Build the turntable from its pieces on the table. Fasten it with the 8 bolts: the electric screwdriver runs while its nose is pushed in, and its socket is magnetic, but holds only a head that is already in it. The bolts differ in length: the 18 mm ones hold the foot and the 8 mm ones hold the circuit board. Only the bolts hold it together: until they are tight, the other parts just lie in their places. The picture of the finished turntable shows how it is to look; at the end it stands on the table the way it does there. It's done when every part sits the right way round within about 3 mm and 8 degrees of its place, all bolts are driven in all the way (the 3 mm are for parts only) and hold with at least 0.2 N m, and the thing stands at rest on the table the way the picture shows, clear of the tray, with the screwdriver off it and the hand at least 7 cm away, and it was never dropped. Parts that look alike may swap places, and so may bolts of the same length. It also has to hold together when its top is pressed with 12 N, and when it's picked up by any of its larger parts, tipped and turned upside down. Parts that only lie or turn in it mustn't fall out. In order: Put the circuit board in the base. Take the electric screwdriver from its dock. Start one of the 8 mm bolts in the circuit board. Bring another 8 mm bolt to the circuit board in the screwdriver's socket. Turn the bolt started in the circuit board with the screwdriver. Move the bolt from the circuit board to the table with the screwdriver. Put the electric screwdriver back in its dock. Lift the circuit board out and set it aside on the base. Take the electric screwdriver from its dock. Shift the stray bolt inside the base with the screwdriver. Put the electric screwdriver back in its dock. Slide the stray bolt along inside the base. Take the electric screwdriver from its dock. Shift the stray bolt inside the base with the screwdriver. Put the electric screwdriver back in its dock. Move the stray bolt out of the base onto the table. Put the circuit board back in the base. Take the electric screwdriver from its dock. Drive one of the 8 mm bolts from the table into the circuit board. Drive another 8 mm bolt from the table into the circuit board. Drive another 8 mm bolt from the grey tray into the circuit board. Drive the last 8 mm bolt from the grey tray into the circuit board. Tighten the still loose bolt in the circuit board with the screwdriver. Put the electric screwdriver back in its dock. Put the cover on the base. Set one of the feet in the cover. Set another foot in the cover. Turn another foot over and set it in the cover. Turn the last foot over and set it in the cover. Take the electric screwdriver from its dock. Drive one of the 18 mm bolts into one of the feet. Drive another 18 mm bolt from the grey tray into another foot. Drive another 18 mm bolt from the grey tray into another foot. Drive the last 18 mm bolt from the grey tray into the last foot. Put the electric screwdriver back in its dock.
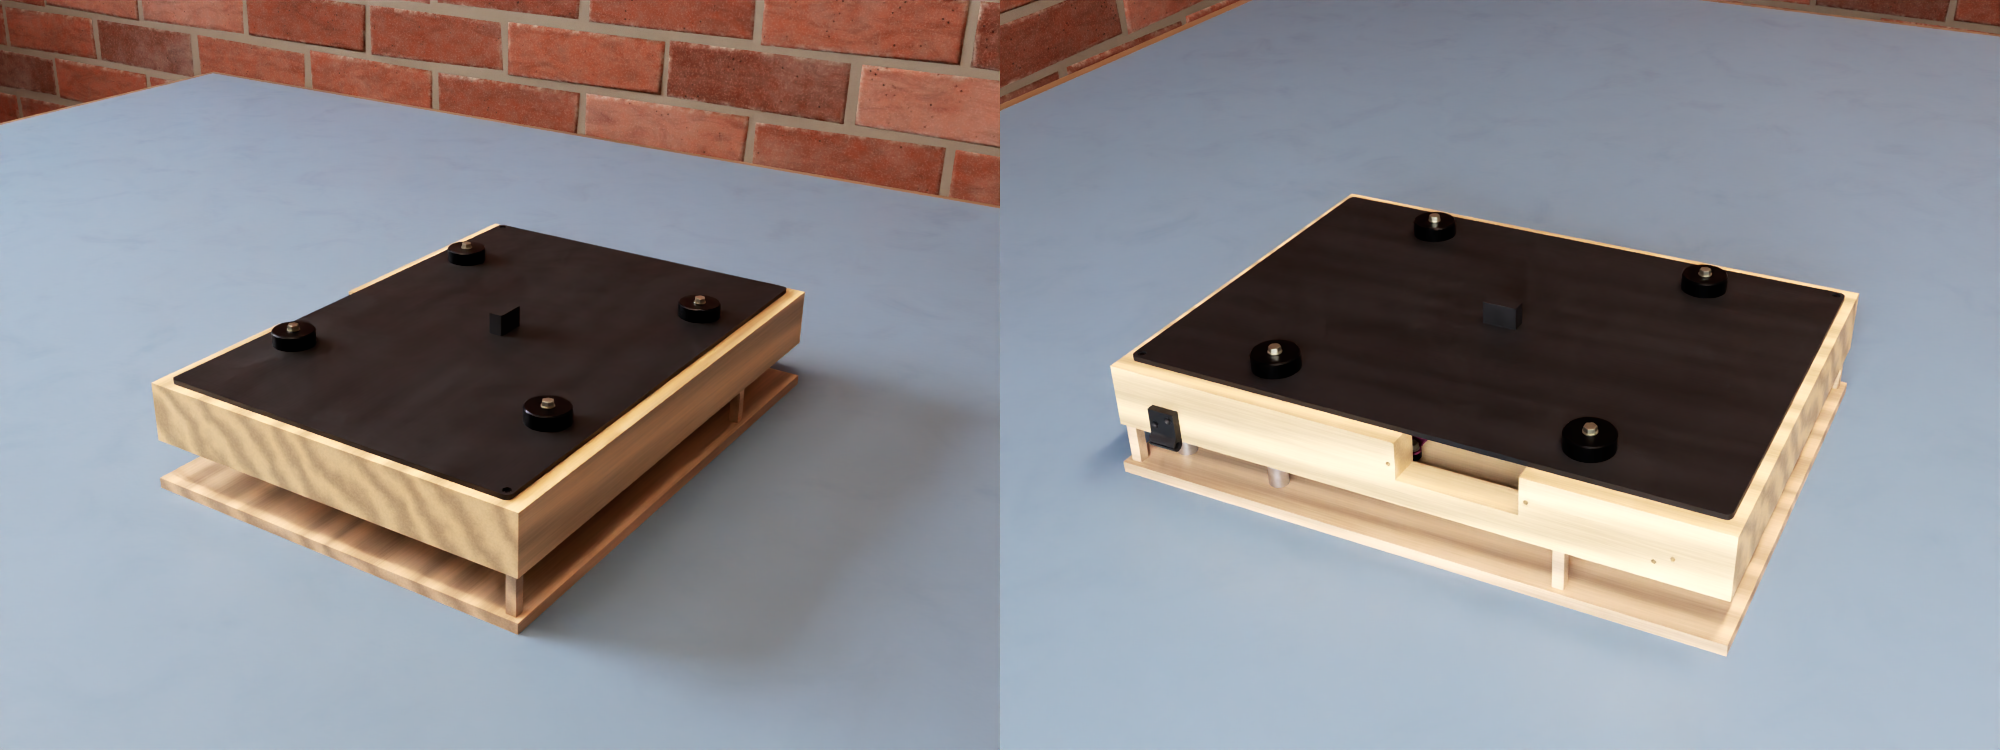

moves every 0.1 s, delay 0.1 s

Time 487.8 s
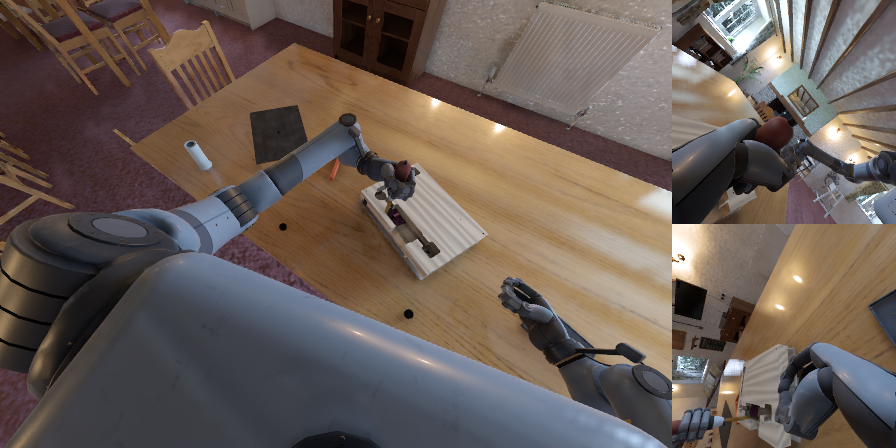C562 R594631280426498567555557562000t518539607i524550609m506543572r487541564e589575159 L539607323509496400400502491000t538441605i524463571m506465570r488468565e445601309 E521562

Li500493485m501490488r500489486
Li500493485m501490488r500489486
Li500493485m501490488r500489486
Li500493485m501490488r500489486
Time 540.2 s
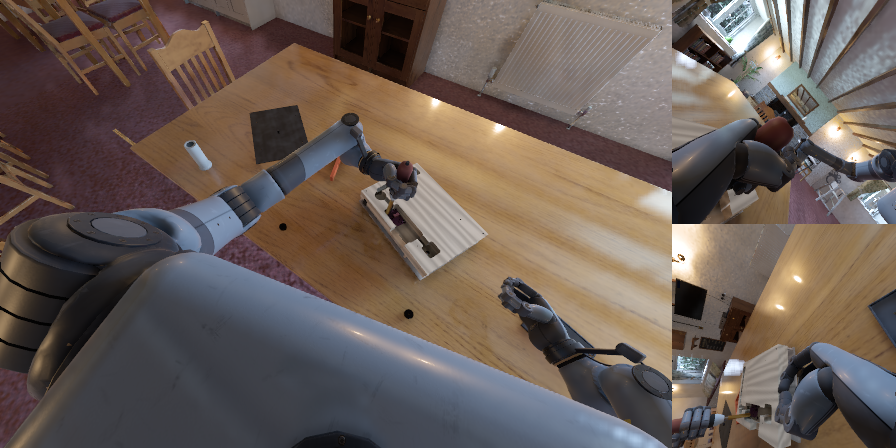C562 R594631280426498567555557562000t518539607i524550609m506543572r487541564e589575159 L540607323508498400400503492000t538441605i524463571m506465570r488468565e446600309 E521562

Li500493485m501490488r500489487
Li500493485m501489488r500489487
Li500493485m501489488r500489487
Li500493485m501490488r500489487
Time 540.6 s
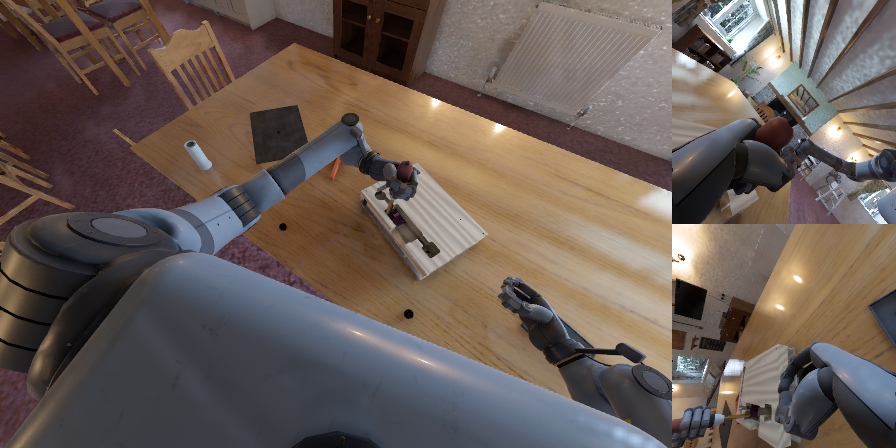C562 R594631280426498567554557562000t518539607i524550609m506543572r487541564e589575159 L540607323508498400400503492000t538441605i524463571m506464570r488468565e446600309 E521562

Li500493485m501490488r500489487
Li500493485m501490488r500489487
Li500493485m501490488r500489487
Li500493485m501490488r500489487
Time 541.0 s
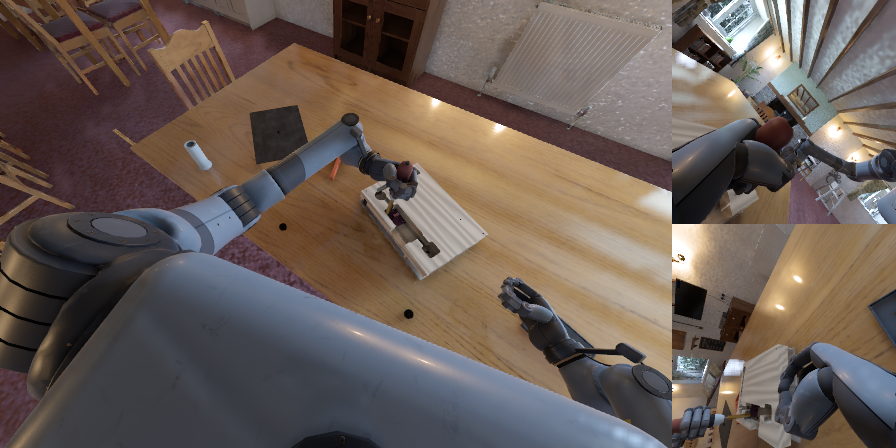C562 R594631280426498567555557562000t518539607i524550609m506543572r487541564e589575159 L540607323508498400400503492000t538441605i524463571m506464570r488468565e446600309 E521562

Li500493485m501490488r500489487
Li500493485m501490488r500489487
Li500493485m501490488r500489487
Li500493485m501490488r500489487
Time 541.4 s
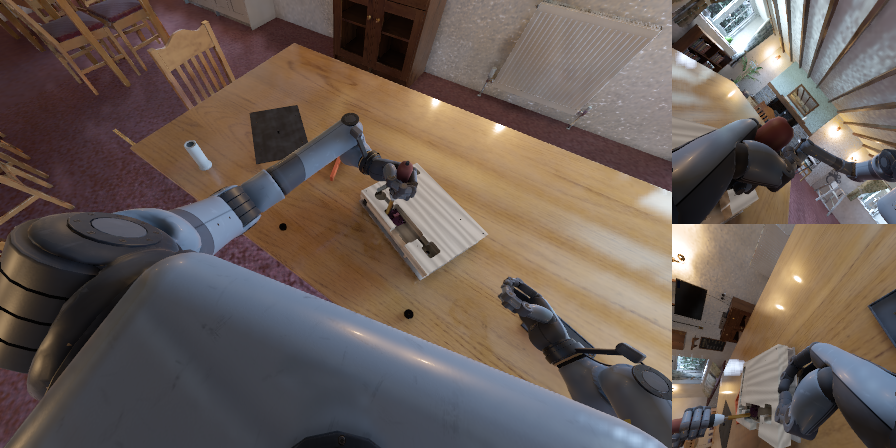C562 R594631280426498567555557562000t518539607i524550609m506543572r487541564e589575159 L540607323508498400400503492000t538441605i524463571m506464570r488468565e446600309 E521562

Li500493485m501490488r500489487
Li500493485m501490488r500489487
Li500493485m501490488r500489487
Li500493485m501490488r500489487
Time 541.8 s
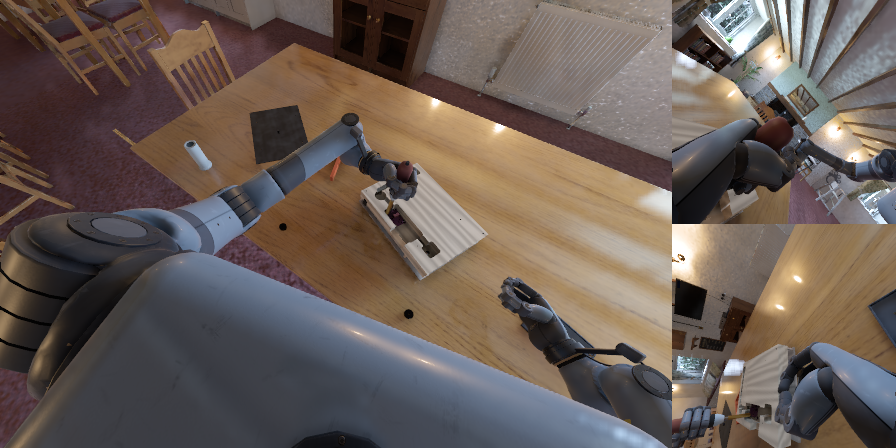C562 R594631280426498567555557562000t518539607i524550609m506543572r487541564e589575159 L540607323508498400400503492000t538441605i524463571m506464570r488468565e446600309 E521562

Li500493485m501490488r500489487
Li500493485m501490488r500489487
Li500493485m501490488r500489487
Li500493485m501490488r500489487
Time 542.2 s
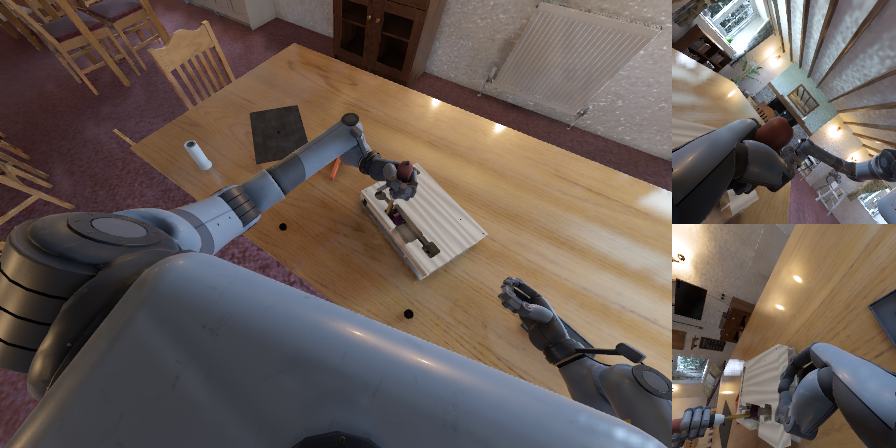C562 R594631280426498567554557562000t518539607i524550609m506543572r487541564e589575159 L540607323508498400400503492000t538441605i524463571m506464570r488468565e446600309 E521562

Li500493485m501490488r500489487
Li500493485m501490488r500489487
Li500493485m501490488r500489487
Li500493485m501490488r500489487
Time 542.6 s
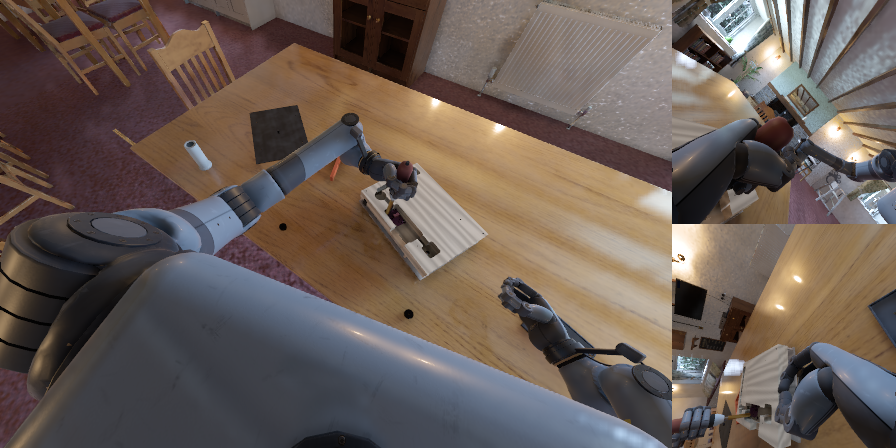C562 R594631280426498567555557562000t518539607i524550609m506543572r487541564e589575159 L540607323508498400400503492000t538441605i524463571m506464570r488468565e446600309 E521562

Li500493485m501490488r500489487
Li500493485m501490488r500489487
Li500493485m501490488r500489487
Li500493485m501490488r500489487
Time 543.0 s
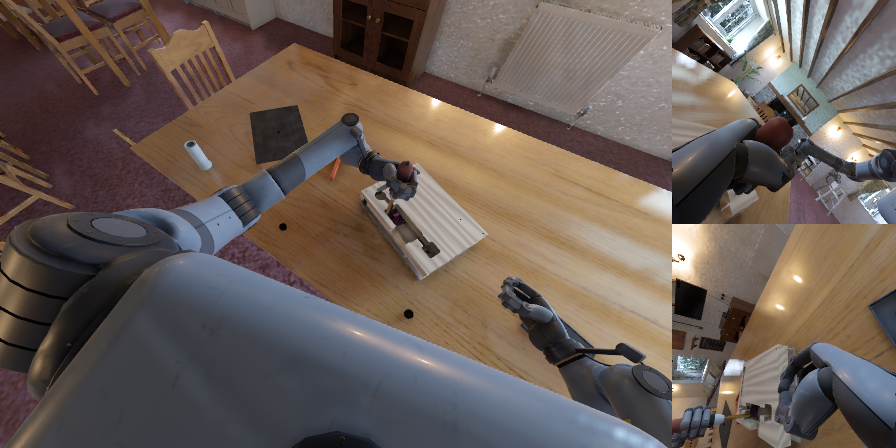C562 R594631280426498567554557562000t518539607i524550609m506543572r487541564e589575159 L540607323508498400400503492000t538441605i524463571m506464570r488468565e446600309 E521562

Li500493485m501490488r500489487
Li500493485m501490488r500489487
Li500493485m501490488r500489487
Li500493485m501490488r500489487
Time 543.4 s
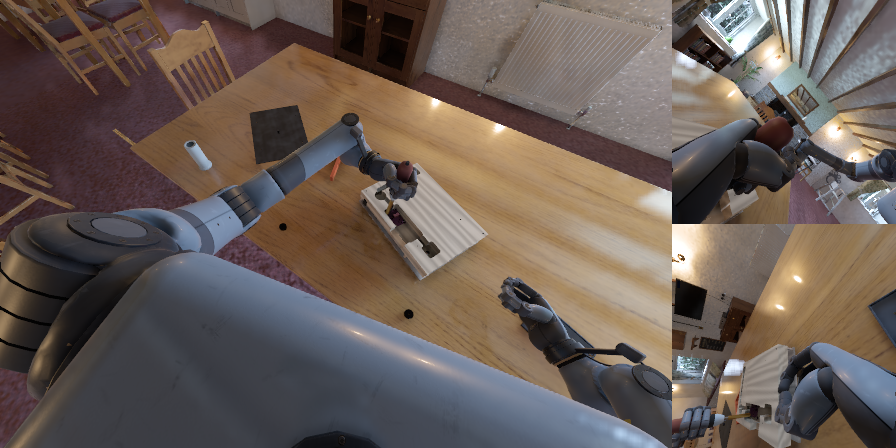C562 R594631280426498567554557562000t518539607i524550609m506543572r487541564e589575159 L540607323508498400400503492000t538441605i524463571m506464570r488468565e446600309 E521562

Li500493485m501490488r500489487
Li500493485m501490488r500489487
Li500493485m501490488r500489487
Li500493485m501490488r500489487
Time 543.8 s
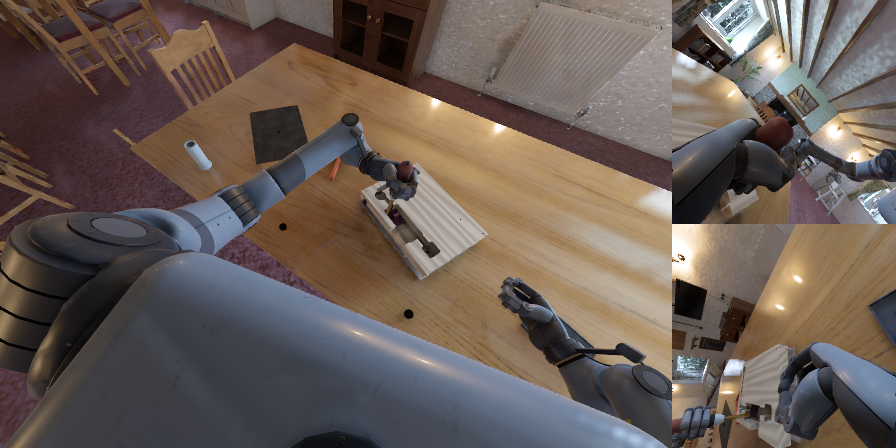C562 R594631280426498567555557562000t518539607i524550609m506543572r487541564e589575159 L540607323508498400400503492000t538441605i524463571m506464570r488468565e446600309 E521562

Li500493485m501490488r500489487
Li500493485m501490488r500489487
Li500493485m501490488r500489487
Li500493485m501490488r500489487
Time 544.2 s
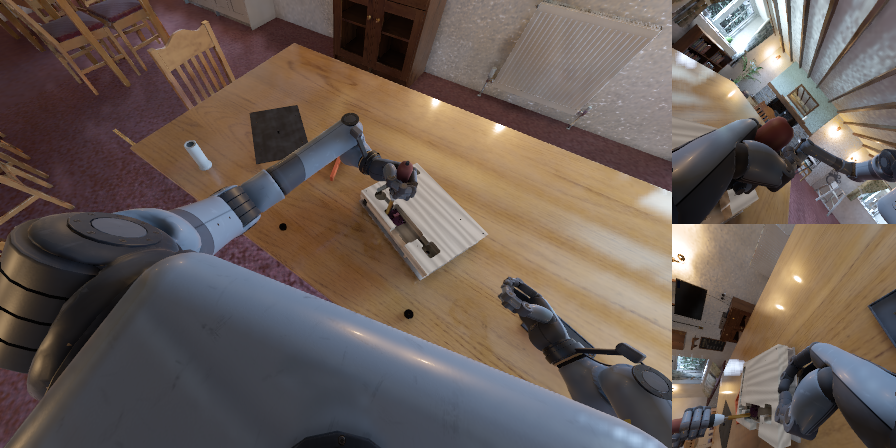C562 R594631280426498567554557562000t518539607i524550609m506543572r487541564e589575159 L540607323508498400400503492000t538441605i524463571m506464570r488468565e446600309 E521562

Li500493485m501490488r500489487
Li500493485m501490488r500489487
Li500493485m501490488r500489487
Li500493485m501490488r500489487
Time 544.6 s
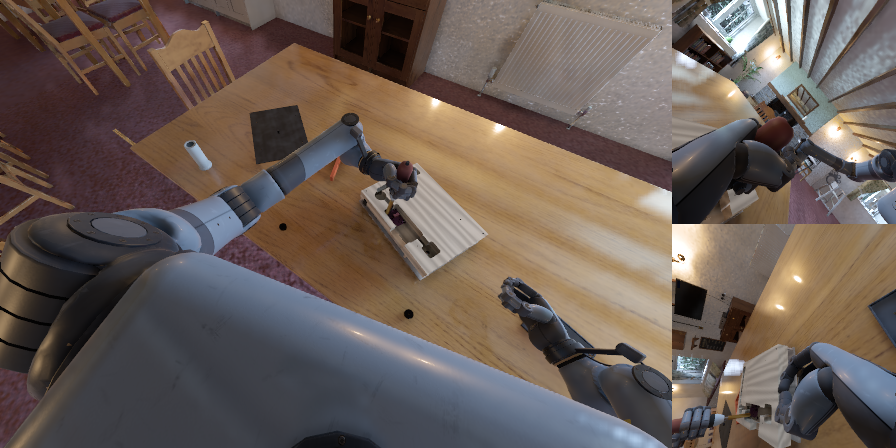C562 R594631280426498567555557562000t518539607i524550609m506543572r487541564e589575159 L540607323508498400400503492000t538441605i524463571m506464570r488468565e446600309 E521562

Li500493485m501490488r500489487
Li500493485m501490488r500489487
Li500493485m501490488r500489487
Li500493485m501490488r500489487
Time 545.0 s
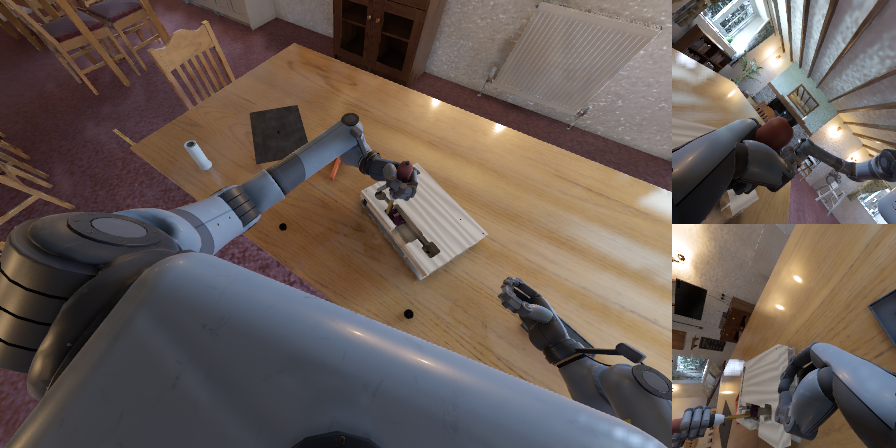C562 R594631280426498567554557562000t518539607i524550609m506543572r487541564e589575159 L540607323508498400400503492000t538441605i524463571m506464570r488468565e446600309 E521562

Li500493485m501490488r500489487
Li500493485m501490488r500489487
Li500493485m501490488r500489487
Li500493485m501490488r500489487
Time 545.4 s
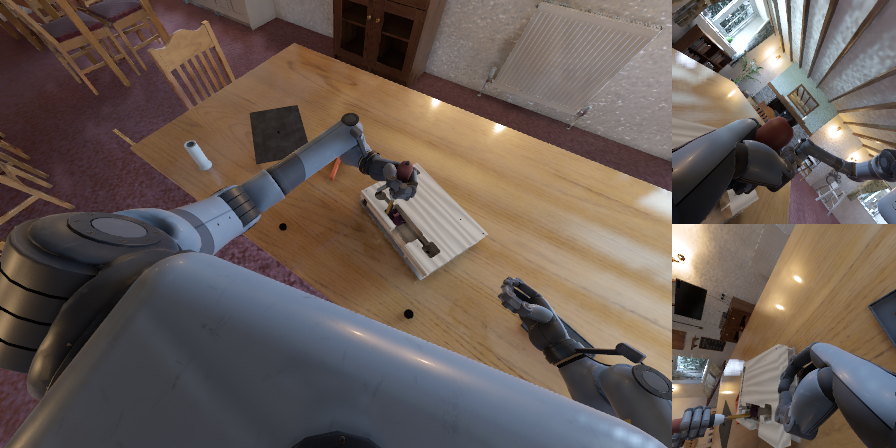C562 R594631280426498567555557562000t518539607i524550609m506543572r487541564e589575159 L540607323508498400400503492000t538441605i524463571m506464570r488468565e446600309 E521562

Li500493485m501490488r500489487
Li500493485m501490488r500489487
Li500493485m501490488r500489487
Li500493485m501490488r500489487
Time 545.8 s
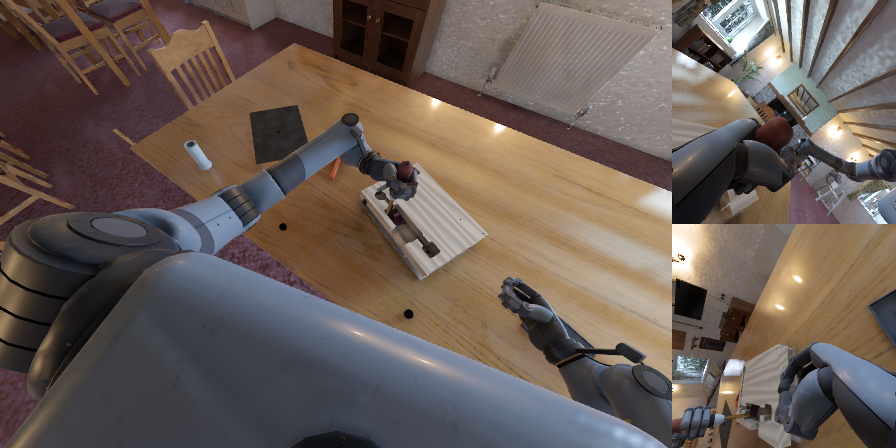C562 R594631280426498567555557562000t518539607i524550609m506543572r487541564e589575159 L540607323508498400400503492000t538441605i524463571m506464570r488468565e446600309 E521562

Li500493485m501490488r500489487
Li500493485m501490488r500489487
Li500493485m501490488r500489487
Li500493485m501490488r500489487
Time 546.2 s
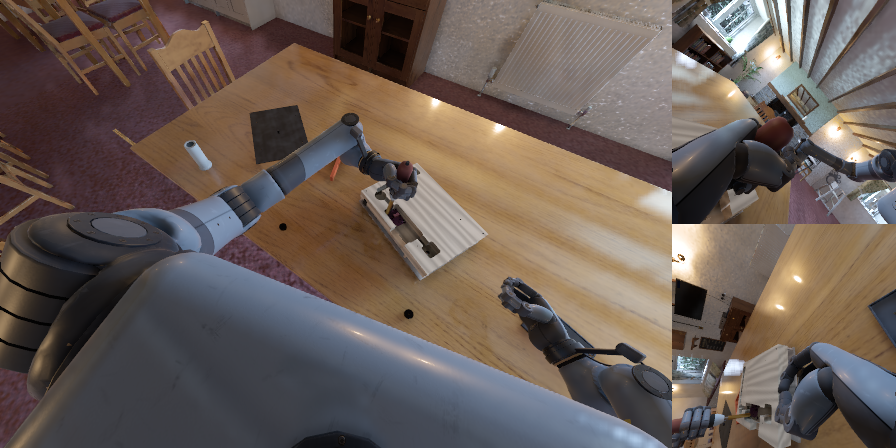C562 R594631280426498567554557562000t518539607i524550609m506543572r487541564e589575159 L540607323508498400400503492000t538441605i524463571m506464570r488468565e446600309 E521562

Li500493485m501490488r500489487
Li500493485m501490488r500489487
Li500493485m501490488r500489487
Li500493485m501490488r500489487
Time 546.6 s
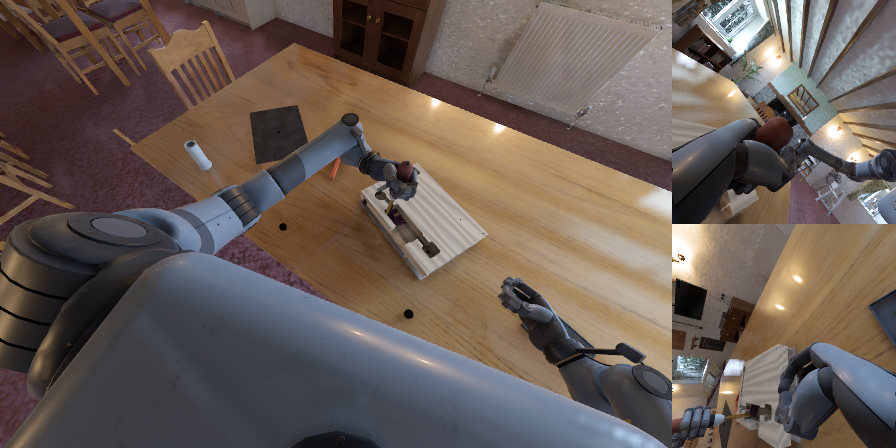C562 R594631280426498567554557562000t518539607i524550609m506543572r487541564e589575159 L540607323508498400400503492000t538441605i524463571m506464570r488468565e446600309 E521562

Li500493485m501490488r500489487
Li500493485m501490488r500489487
Li500493485m501490488r500489487
Li500493485m501490488r500489487
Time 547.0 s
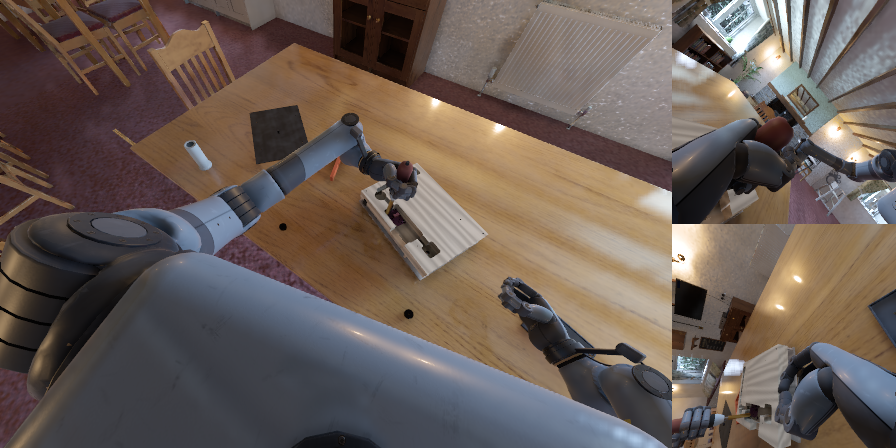C562 R594631280426498567554557562000t518539607i524550609m506543572r487541564e589575159 L540607323508498400400503492000t538441605i524463571m506464570r488468565e446600309 E521562

Li500493485m501490488r500489487
Li500493485m501490488r500489487
Li500493485m501490488r500489487
Li500493485m501490487r500489487
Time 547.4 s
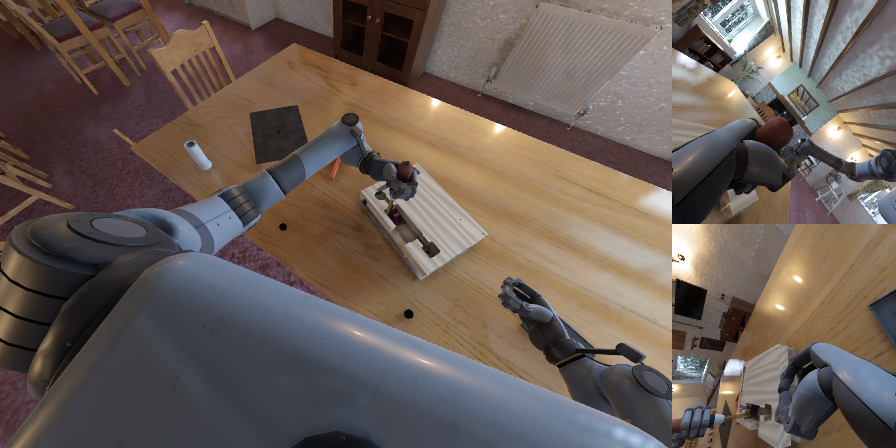C562 R594631280426498567555557562000t518539607i524550609m506543572r487541564e589575159 L540607323508498400400503492000t538441605i524463571m506464570r488468565e446600309 E521562

L500502499i500493485m501490487r500489487
L500503499i500493485m501490488r500489487
L499504500i500493485m501490488r500489487
L499504500i500493485m501490488r500489487
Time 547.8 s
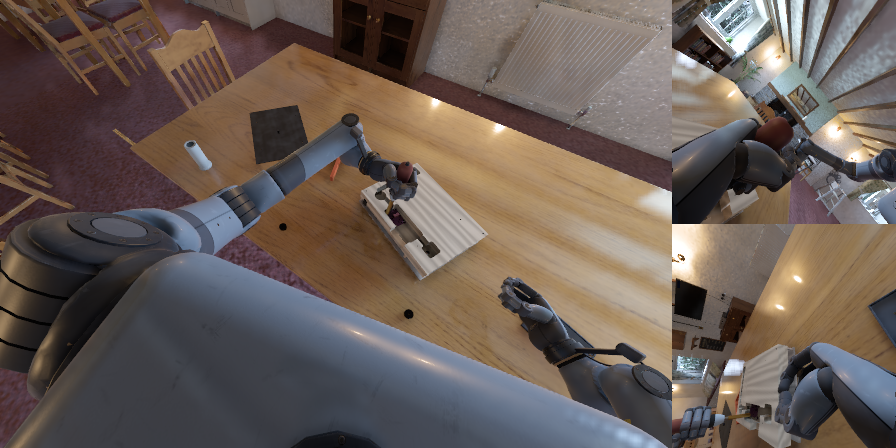C562 R594631280426498567555557562000t518539607i524550609m506543572r487541564e589575159 L540608323508498400400503492000t538441605i524463571m506465570r488468565e446601309 E521562

L499504499i500493485m501490488r500489487
Li500493485m501490488r500489487
Li500493485m501490488r500489487
Li500493485m501490488r500489487
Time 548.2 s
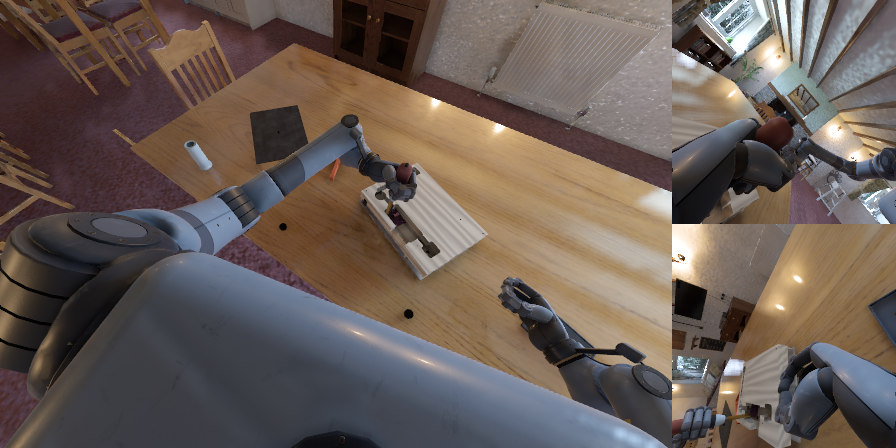C562 R594631280426498567555557562000t518539607i524550609m506543572r487541564e589575159 L540608322508499400400503492000t538441605i524463571m506465570r488468565e446601309 E521562

Li500493485m501490488r500489487
Li500493485m501490488r500489487
Li500493485m501490488r500489487
Li500493485m501490488r500489487
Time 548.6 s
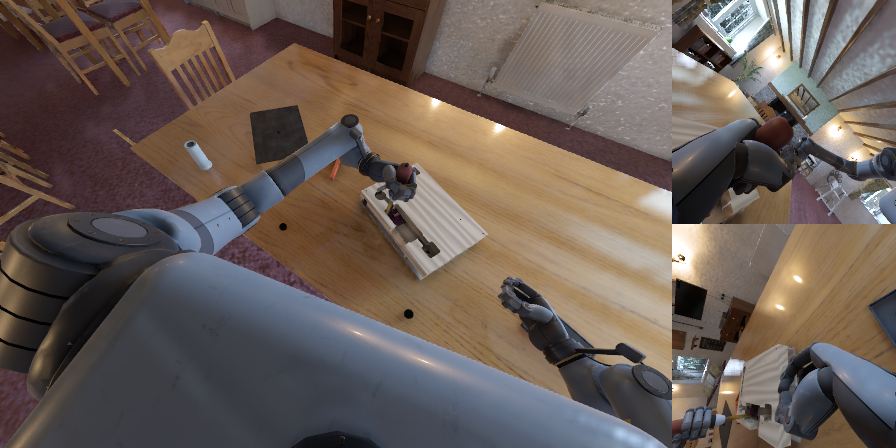C562 R594631280426498567555557562000t518539607i524550609m506543572r487541564e589575159 L540608322508499400400503492000t538441605i524463571m506465570r488468565e446601309 E521562

Li500493485m501490488r500489487
Li500493485m501490488r500489487
Li500493485m501490488r500489487
Li500493485m501490488r500489487
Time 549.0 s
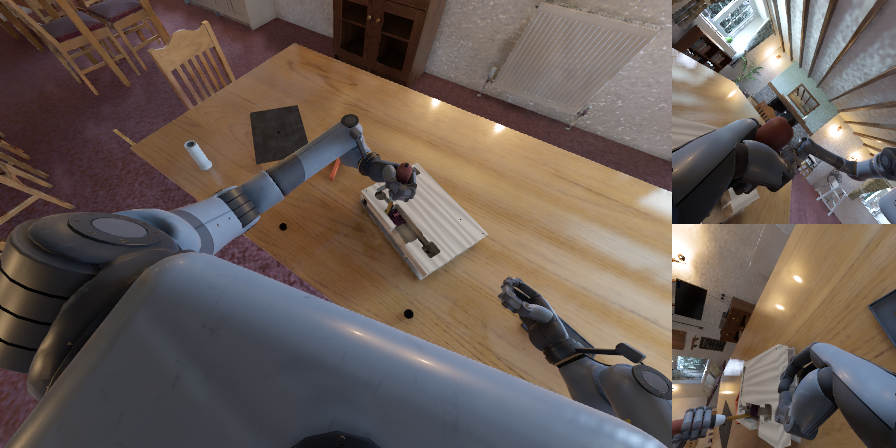C562 R594631280426498567555557562000t518539607i524550609m506543572r487541564e589575159 L540608322508499400400503492000t538441605i524463571m506465570r488468565e446601309 E521562

Li500493485m501490488r500489487
Li500493485m501490488r500489487
L500502501i500493485m501490488r500489487
L500500501i500493485m501490488r500489487
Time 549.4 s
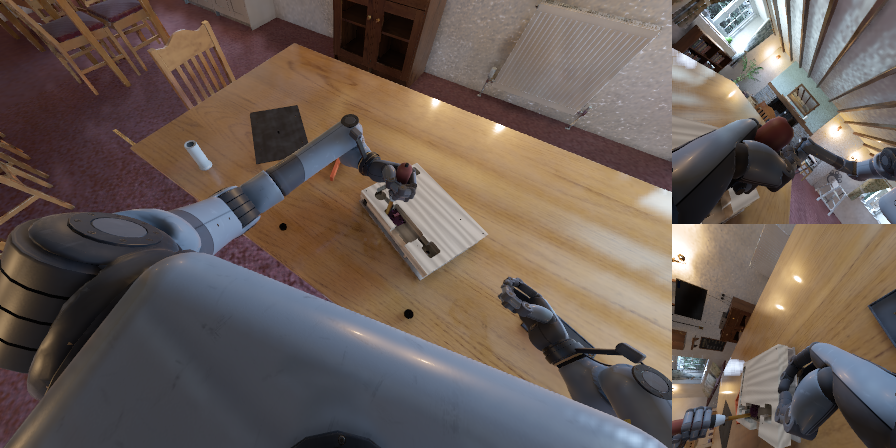C562 R594631280426498567555557562000t518539607i524550609m506543572r487541564e589575159 L540608322508499400400503492000t538441605i524463571m506465570r488468565e446601309 E521562

L500499502i500493485m501490488r500489487
L500500502i500493485m501490488r500489487
L501500502i500493485m501490488r500489487
Li500493485m501490488r500489487
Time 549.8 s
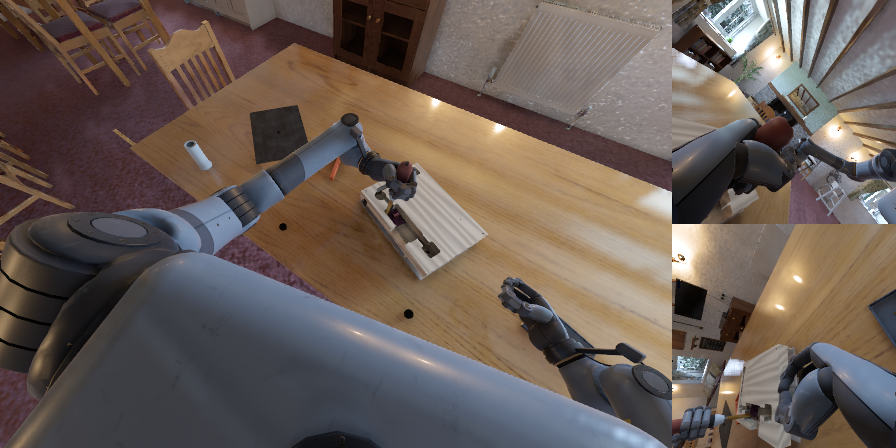C562 R594631280426498567555557562000t518539607i524550609m506543572r487541564e589575159 L540607323508498400400503492000t538441605i524463571m506465570r488468565e446600309 E521562

Li500493485m501490488r500489487
Li500493485m501490488r500489487
Li500493485m501490488r500489487
Li500493485m501490488r500489487
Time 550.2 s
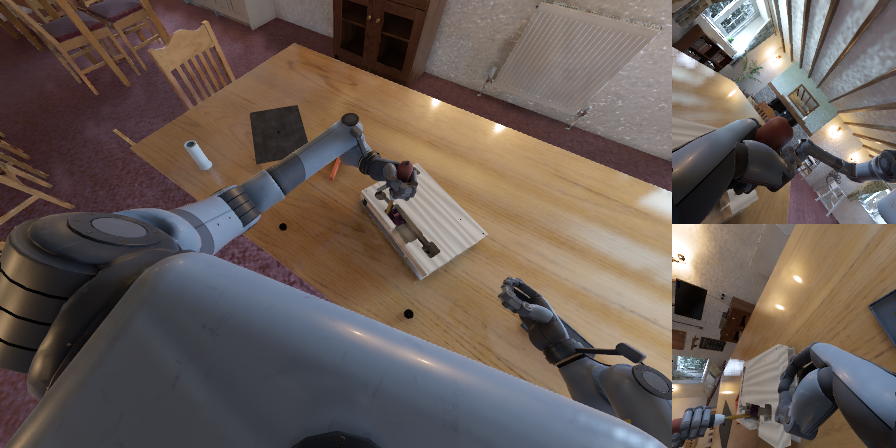C562 R594631280426498567555557562000t518539607i524550609m506543572r487541564e589575159 L540607323508498400400502492000t538441605i524463571m506465570r488468565e446600309 E521562

Li500493485m501490488r500489487
Li500493485m501490488r500489487
Li500493485m501490488r500489487
Li500493485m501490488r500489487
